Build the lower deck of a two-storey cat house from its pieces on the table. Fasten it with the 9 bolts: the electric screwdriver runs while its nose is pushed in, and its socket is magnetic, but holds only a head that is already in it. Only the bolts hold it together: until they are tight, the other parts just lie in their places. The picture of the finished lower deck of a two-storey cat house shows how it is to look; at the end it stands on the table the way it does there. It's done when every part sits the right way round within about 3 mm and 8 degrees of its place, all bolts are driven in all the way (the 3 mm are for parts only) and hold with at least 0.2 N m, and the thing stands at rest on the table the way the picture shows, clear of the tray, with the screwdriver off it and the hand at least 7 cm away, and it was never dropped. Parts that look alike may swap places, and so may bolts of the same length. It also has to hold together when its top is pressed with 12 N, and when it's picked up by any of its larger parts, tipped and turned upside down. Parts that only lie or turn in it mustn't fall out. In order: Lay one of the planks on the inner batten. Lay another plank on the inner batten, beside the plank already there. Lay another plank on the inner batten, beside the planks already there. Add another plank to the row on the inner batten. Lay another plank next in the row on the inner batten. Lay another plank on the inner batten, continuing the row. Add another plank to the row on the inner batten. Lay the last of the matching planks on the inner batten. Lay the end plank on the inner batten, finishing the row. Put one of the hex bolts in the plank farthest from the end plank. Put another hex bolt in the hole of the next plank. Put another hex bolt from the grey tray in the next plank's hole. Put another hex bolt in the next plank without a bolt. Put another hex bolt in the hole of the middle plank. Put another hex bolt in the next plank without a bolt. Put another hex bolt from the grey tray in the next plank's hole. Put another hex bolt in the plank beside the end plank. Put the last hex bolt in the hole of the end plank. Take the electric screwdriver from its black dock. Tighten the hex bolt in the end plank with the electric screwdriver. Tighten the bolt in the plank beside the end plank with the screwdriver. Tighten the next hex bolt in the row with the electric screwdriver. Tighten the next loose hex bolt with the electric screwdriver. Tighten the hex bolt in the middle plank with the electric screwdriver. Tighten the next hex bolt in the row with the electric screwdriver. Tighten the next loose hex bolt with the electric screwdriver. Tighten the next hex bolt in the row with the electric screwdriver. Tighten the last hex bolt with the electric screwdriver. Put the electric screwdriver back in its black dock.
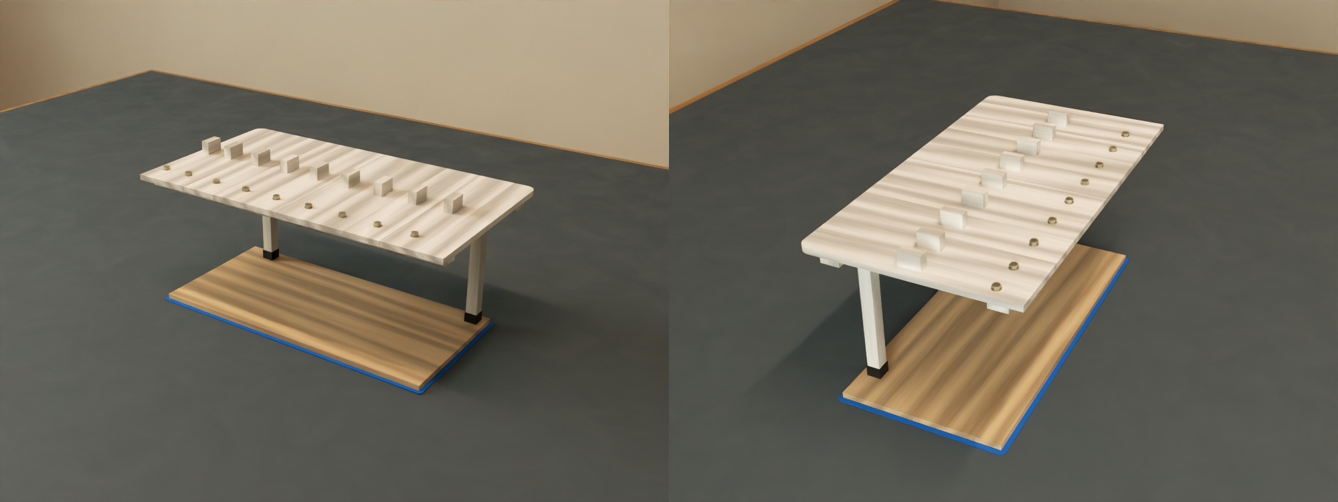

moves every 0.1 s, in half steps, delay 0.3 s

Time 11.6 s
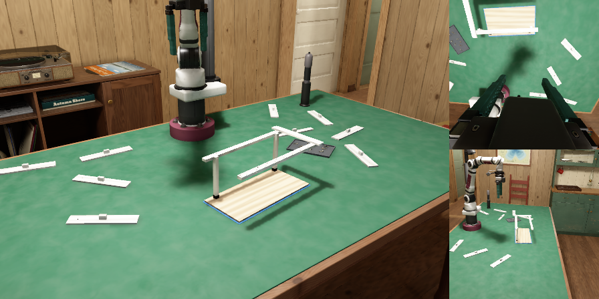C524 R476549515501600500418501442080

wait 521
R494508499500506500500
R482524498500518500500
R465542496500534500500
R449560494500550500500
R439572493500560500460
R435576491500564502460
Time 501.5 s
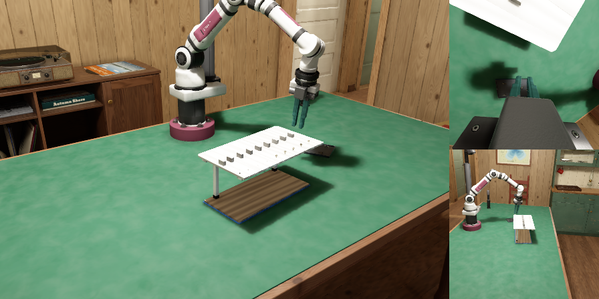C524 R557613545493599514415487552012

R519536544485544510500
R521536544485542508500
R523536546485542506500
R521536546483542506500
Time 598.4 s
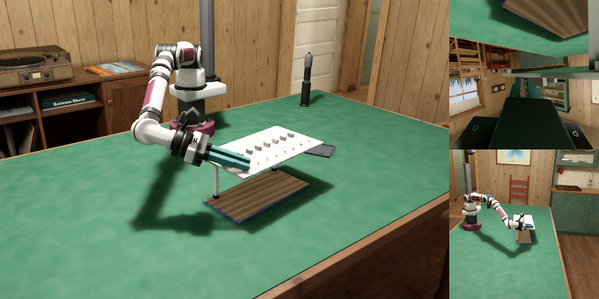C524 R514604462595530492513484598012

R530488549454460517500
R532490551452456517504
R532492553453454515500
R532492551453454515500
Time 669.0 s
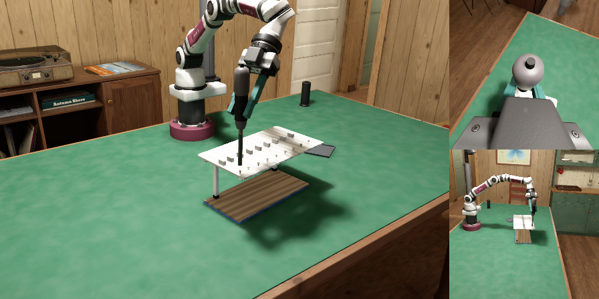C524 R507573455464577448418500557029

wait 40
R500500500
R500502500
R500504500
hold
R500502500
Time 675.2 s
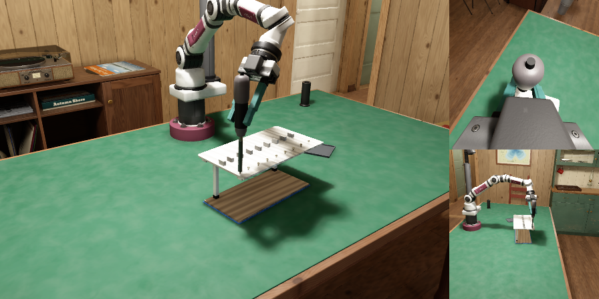C524 R507576455464577447418500557029

hold
hold
R500508500
hold
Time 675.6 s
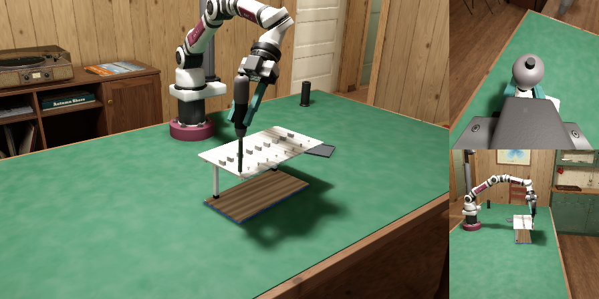C524 R507576455464577447418500557029

hold
hold
hold
R498508500
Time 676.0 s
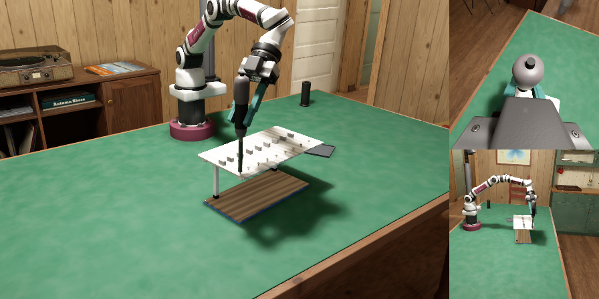C524 R507576455464577447418500557029

hold
hold
hold
R498508500
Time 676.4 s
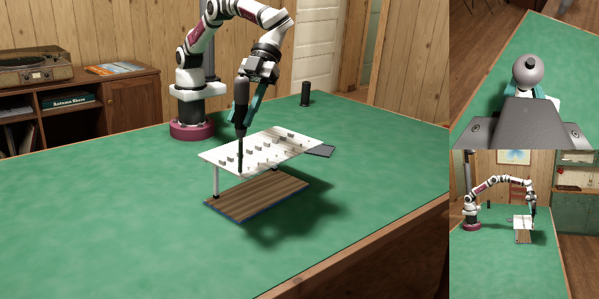C524 R507577455464577447417500557029

hold
R498508500
hold
hold
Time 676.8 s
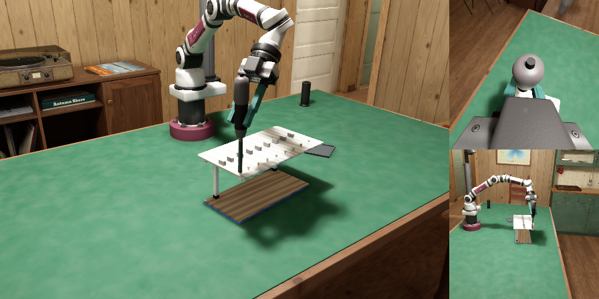C524 R507577455464577447417500556029

R500508500
R500510500
hold
R498508500
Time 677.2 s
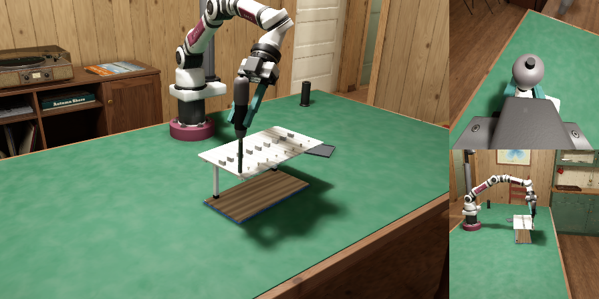C524 R507577455464577447418500557029

hold
hold
hold
hold
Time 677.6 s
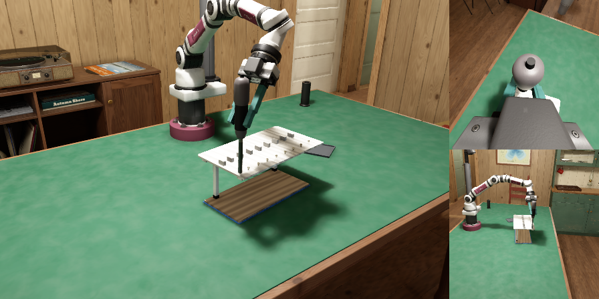C524 R507577455464577447417500556029

R498508500
hold
hold
hold
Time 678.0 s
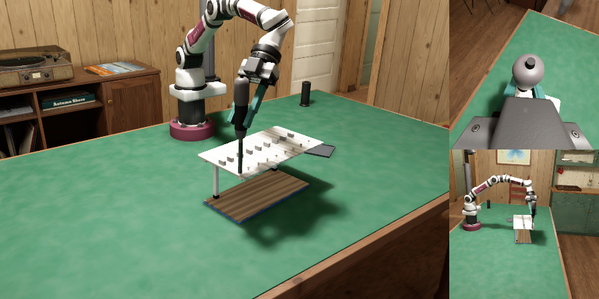C524 R507577455464577447417500556029

hold
hold
hold
hold
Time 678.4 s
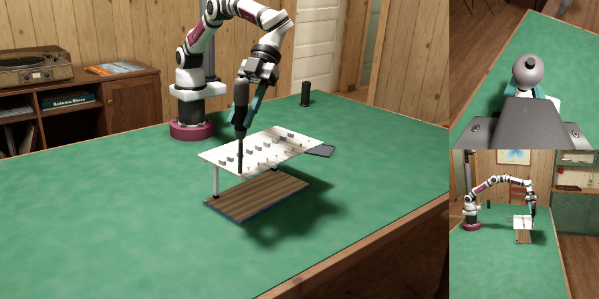C524 R507577455464577447417500556029

hold
hold
hold
hold
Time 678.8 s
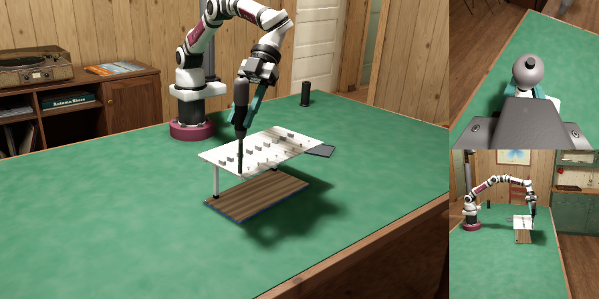C524 R507577455464577447417500556029

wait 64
R498502500
R498494500
R498488500
R500484500
R502478504
R509482507
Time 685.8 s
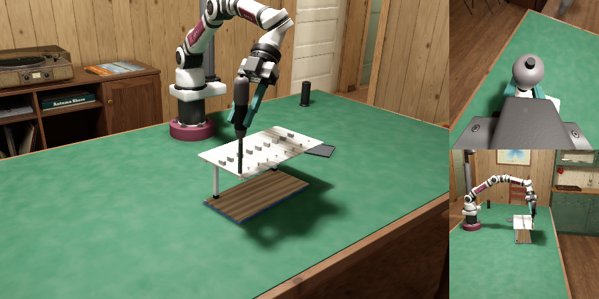C524 R507577455464577447418500557029

R515488512
R522494518
R520500520
R516502516
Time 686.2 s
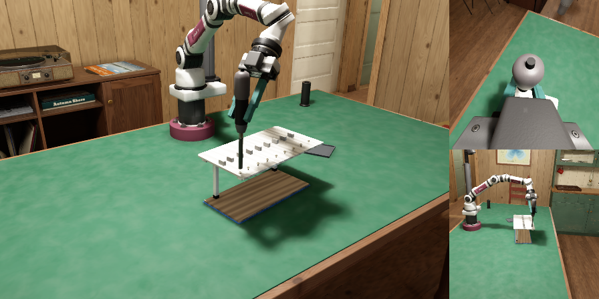C524 R508573455464577447418500557029

R509504509
R504504504
R502504502
R502504500
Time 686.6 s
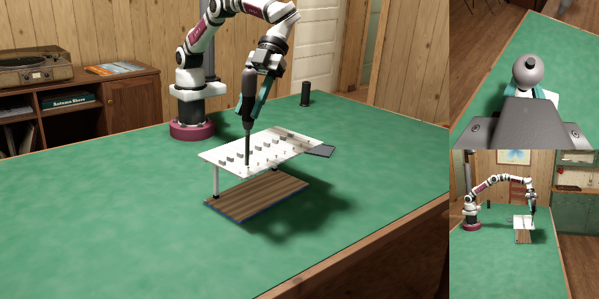C524 R512573459464577447418500557029

R500504500
hold
R500502500
R500504502
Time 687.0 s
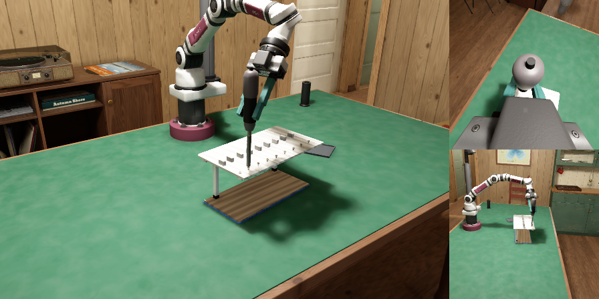C524 R512574459464577448418500557029

R500508502
R500508500
R500508500
hold
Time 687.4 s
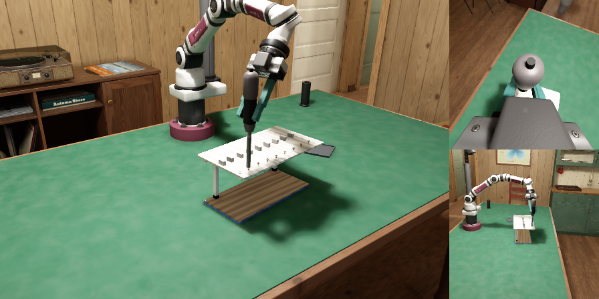C524 R512575459464577447418500557029

hold
hold
R498506500
hold
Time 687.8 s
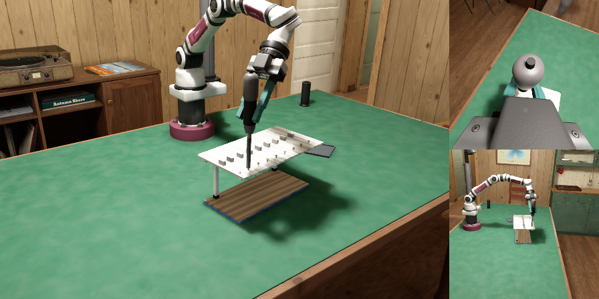C524 R512576459464577447418500557029

hold
R500506500
hold
hold
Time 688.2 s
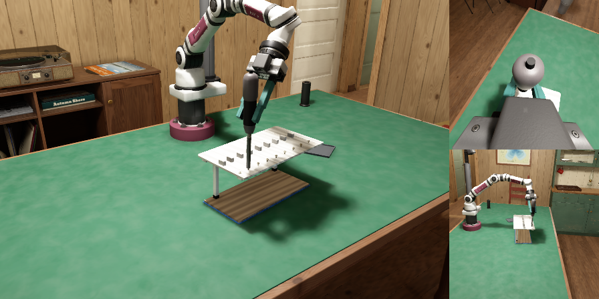C524 R512576459464577447418500557029

R500508500
hold
hold
hold
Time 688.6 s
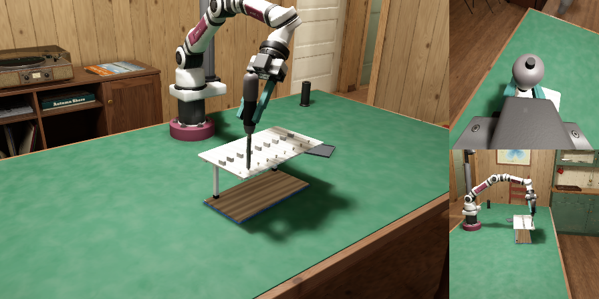C524 R512576459464577447418500557029

hold
R498508500
hold
hold
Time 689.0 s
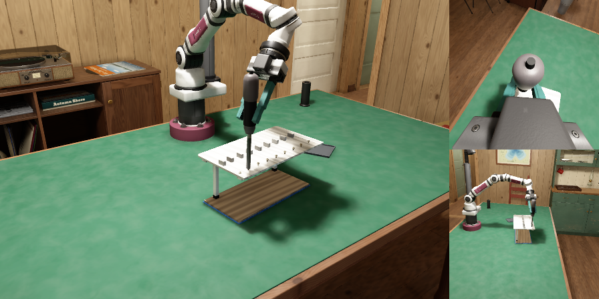C524 R512576459464577447418500557029

hold
R500508500
hold
hold
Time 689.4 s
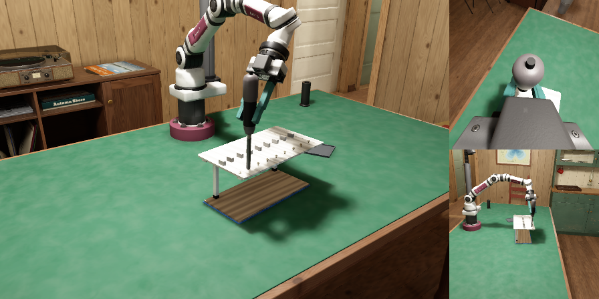C524 R512576459464577447418500557029

hold
R498508500
hold
R500508500
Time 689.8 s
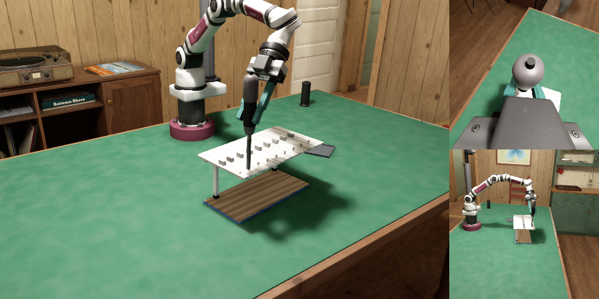C524 R512577459464577447418500557029

R500508500
hold
hold
R500508500
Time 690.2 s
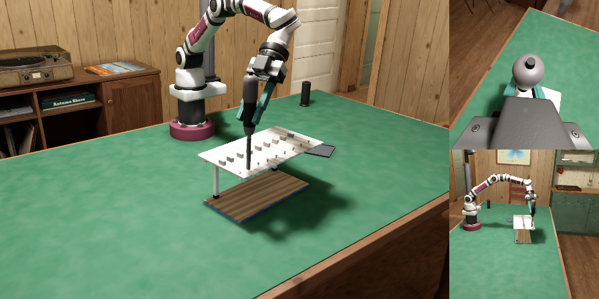C524 R512577459464577447418500557029

hold
hold
hold
hold
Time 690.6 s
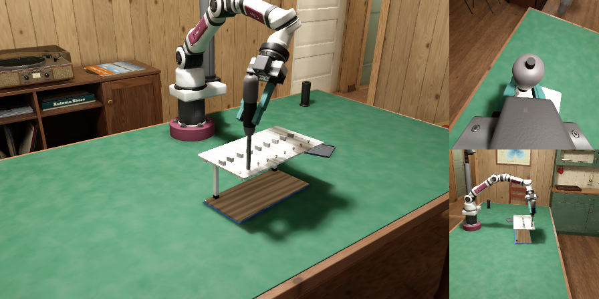C524 R512577459464577447418500557029

R498508500
hold
hold
hold
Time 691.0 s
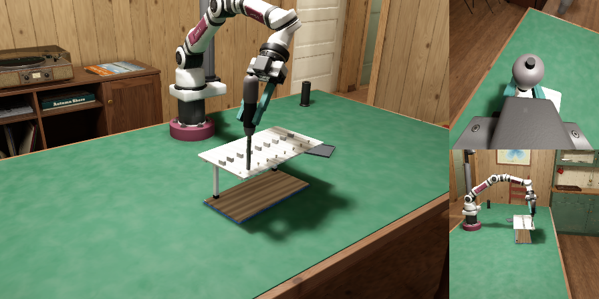C524 R512577459464577447418500557029

R500508500
hold
hold
hold
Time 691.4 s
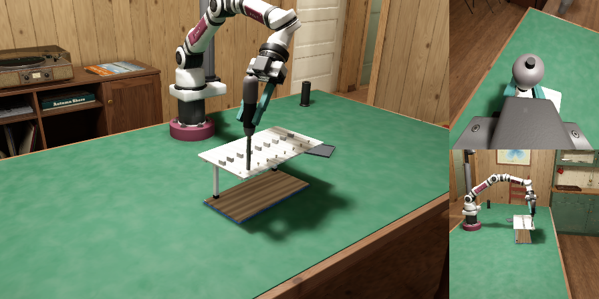C524 R512577459464577447417500556029

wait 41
R500504500
R500498500
R498490500
R498486500
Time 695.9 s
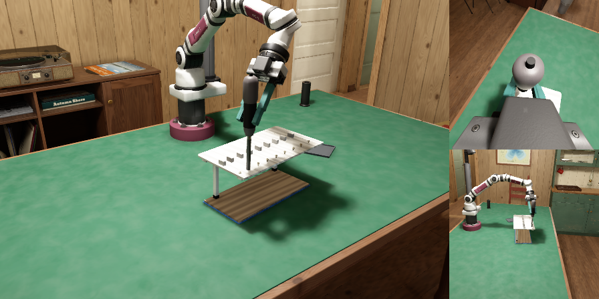C524 R512577459464577447418500557029

R500480500
R504482504
R509484507
R514490515
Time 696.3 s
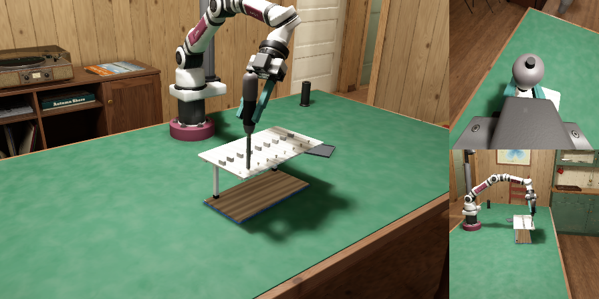C524 R512575459464577448418500557029

R518494518
R520498520
R520500518
R518502514
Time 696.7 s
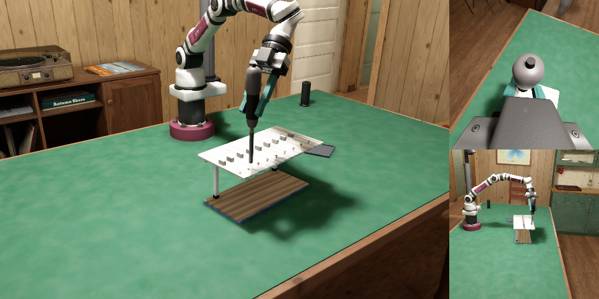C524 R514573461464577447418500557029

R511504511
R505506506
R502504502
R500504500
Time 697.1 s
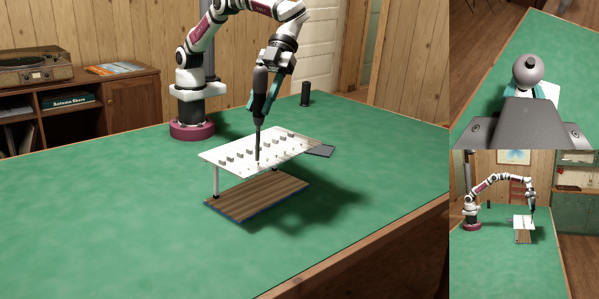C524 R518573465464577448418500557029

hold
R500502500498500500500
R500504500
R500504502
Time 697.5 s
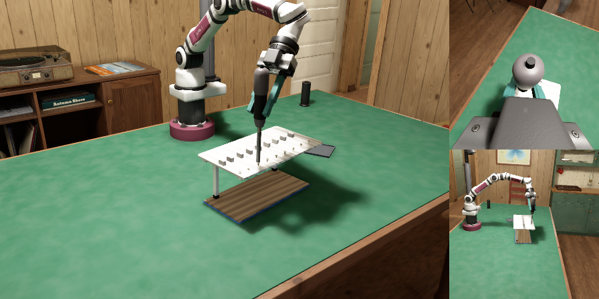C524 R518575465464577448418500557029

R500506502
R500510500
R500510500
R500508500
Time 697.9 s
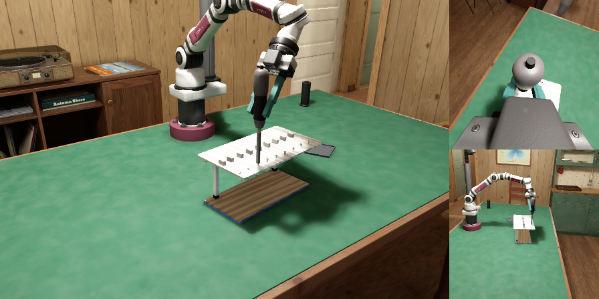C524 R518575465464576447418500557029

R500508500
hold
hold
R500508500
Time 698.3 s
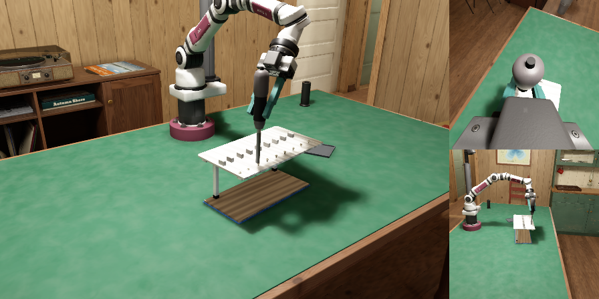C524 R518575465463576447418500557029

hold
hold
hold
R500508500
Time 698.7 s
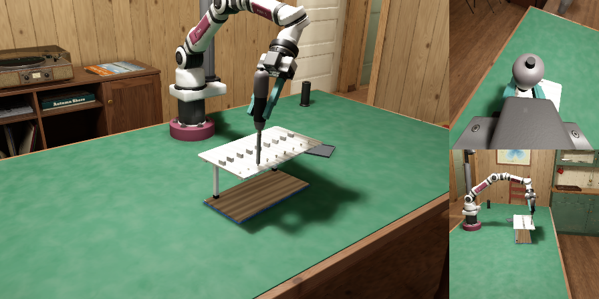C524 R518576465464576447418500557029

hold
hold
hold
R498508498
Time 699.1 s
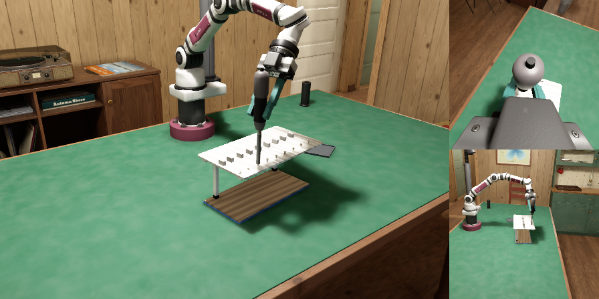C524 R518576465463576447418500557029

hold
hold
hold
R500508500
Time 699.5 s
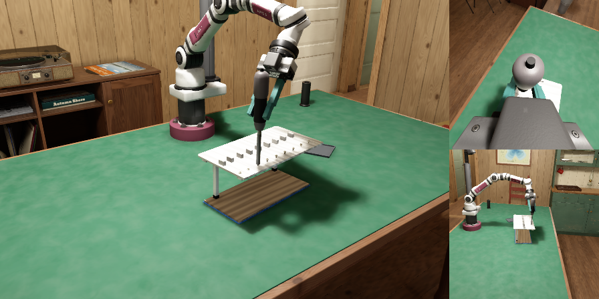C524 R518576465464577447418500557029

hold
hold
hold
R500508498
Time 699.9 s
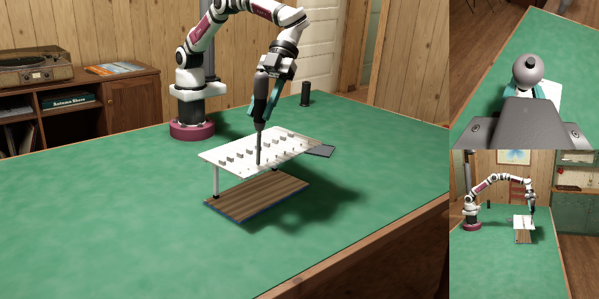C524 R518577465464576447418500557029

hold
R498508500
R498508500
hold
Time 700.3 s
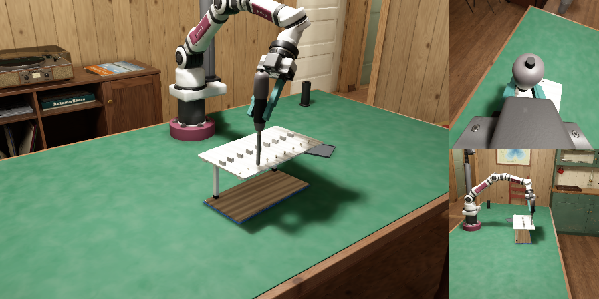C524 R518577465463576447418500557029

hold
R500508500
hold
hold
